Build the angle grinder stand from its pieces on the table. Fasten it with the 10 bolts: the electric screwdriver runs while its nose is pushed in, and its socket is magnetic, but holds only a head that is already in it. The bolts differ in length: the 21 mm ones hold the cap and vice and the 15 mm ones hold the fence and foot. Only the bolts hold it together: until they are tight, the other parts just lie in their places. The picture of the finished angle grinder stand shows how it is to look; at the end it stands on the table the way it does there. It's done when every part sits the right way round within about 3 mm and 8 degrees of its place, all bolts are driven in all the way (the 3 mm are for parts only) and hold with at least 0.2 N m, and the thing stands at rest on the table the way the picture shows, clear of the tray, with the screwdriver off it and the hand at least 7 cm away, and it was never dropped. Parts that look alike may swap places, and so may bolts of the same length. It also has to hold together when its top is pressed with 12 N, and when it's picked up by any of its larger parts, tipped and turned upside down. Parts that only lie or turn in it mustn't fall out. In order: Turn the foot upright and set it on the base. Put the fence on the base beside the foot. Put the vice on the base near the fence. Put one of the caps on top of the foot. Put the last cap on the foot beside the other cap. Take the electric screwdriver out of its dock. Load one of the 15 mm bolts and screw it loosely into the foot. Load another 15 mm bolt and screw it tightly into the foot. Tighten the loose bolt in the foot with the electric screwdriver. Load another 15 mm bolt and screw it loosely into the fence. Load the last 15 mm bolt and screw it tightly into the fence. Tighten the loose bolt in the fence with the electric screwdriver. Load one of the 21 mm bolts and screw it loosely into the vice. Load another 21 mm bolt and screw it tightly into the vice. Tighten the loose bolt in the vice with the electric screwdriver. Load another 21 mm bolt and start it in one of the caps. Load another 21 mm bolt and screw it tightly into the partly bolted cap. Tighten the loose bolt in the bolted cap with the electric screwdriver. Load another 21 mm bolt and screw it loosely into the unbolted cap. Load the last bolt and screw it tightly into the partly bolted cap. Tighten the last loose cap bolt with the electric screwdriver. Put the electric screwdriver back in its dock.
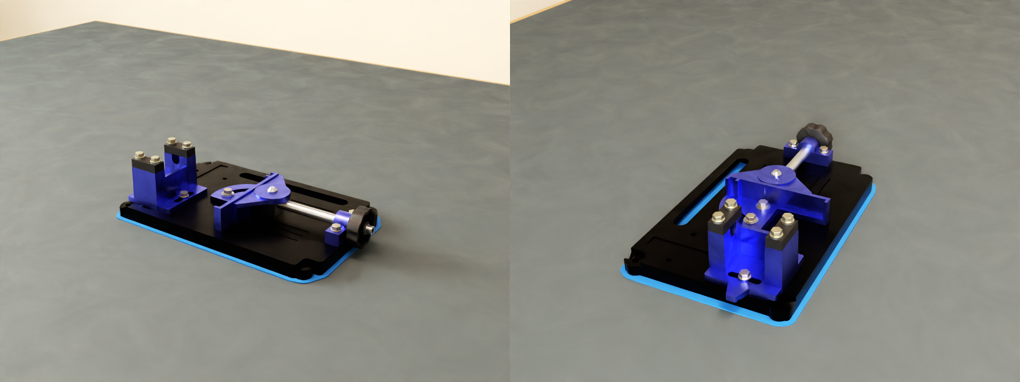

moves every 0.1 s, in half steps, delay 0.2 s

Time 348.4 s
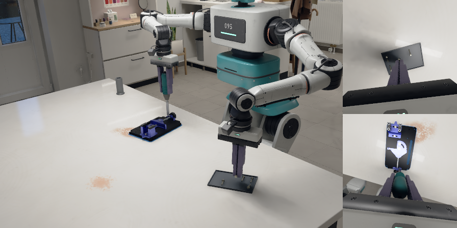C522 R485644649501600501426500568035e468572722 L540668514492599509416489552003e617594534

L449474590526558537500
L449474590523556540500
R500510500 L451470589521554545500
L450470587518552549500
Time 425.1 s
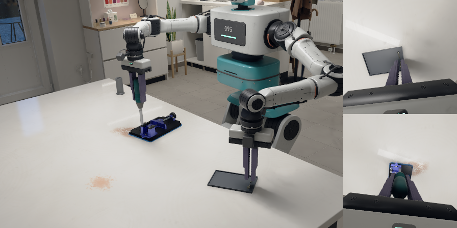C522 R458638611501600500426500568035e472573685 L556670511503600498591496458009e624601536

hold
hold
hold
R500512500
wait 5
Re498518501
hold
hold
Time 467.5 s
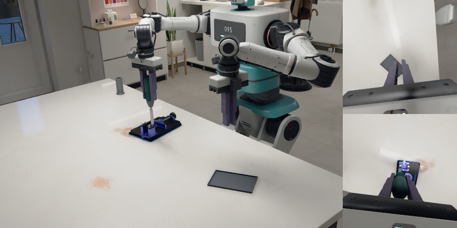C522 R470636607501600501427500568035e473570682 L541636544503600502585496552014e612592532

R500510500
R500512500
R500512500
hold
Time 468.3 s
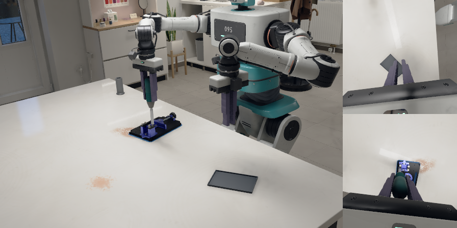C522 R470637607500600501427500568035e473570682 L541635544503600502585496552014e612592532

hold
R500510500
hold
hold
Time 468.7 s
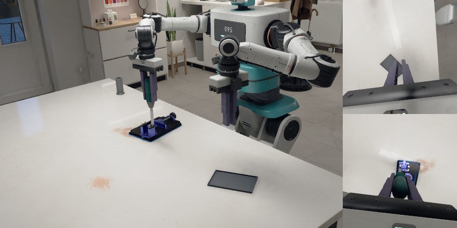C522 R470637607500600501427500568035e473570682 L541635544503600502585496552014e612592532

hold
R500510500
hold
hold
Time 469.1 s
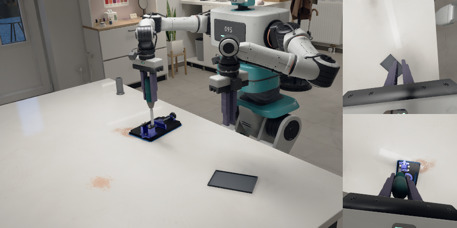C522 R470637607500600501427500568035e473570682 L541635544503600502585496552014e612592532

R500510500
hold
hold
R500510500
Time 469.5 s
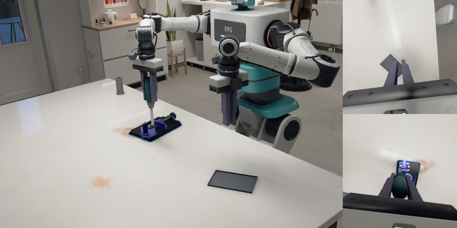C522 R470637607500600501427500568035e473570682 L541635544503600502585496552014e612592532

hold
hold
hold
R500510500
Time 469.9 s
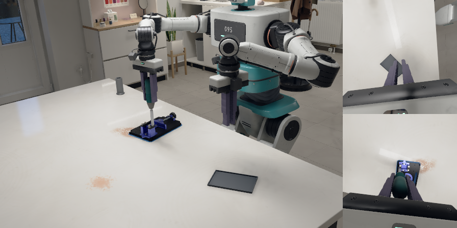C522 R470638607500600501427500568035e473571682 L541635544503600502585496552014e612592532

hold
R500510500
hold
hold
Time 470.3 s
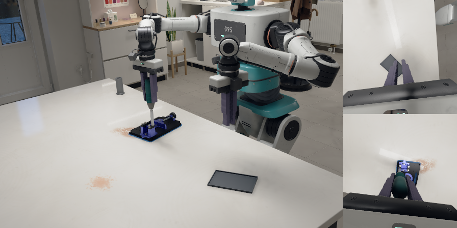C522 R470638607500600501427500568035e473571682 L541635544503600502585496552014e612592532

R500510500
hold
hold
R500510500
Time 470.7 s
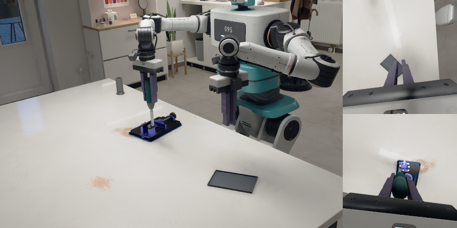C522 R470638607500600501427500568035e473571682 L541635544503600502585496552014e612592532

hold
hold
hold
hold
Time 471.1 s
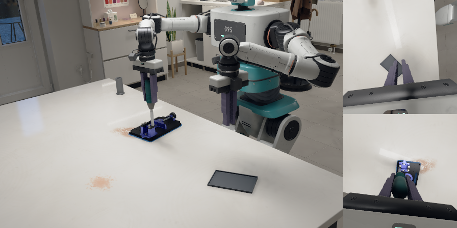C522 R470638607500600501426500568035e473571682 L541635544503600502585496552014e612592532

hold
R500506500e498522501
R500494500
R499484498
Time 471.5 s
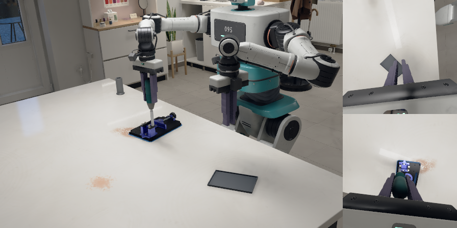C522 R470638607500600501427500568035e473571682 L541635544503600502585496552014e612592532

R495478494
R490472487
R487482482
R486494484
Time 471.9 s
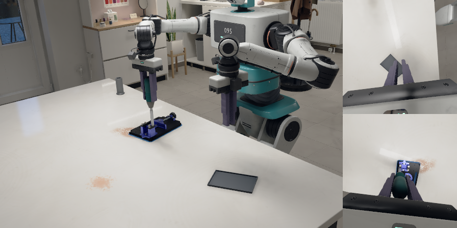C522 R469636607501600501427500568035e473572682 L541635544504600502585496552014e612593532

R491498491
hold
hold
hold
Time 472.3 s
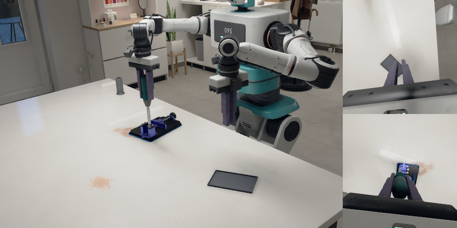C522 R467634604501600501427500568035e475571678 L541635544503600502585496552014e612593532

hold
R498500501
R498502501
R500504500
R500504500
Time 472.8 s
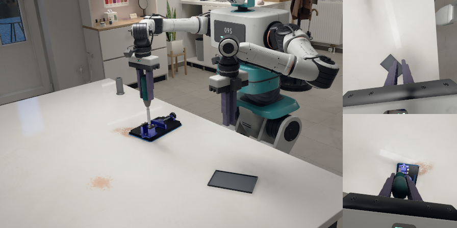C522 R467634604501600500427500568035e475571678 L541635544503600502585496552014e612593532

R500504500
R501502502
R501502502
R500504500
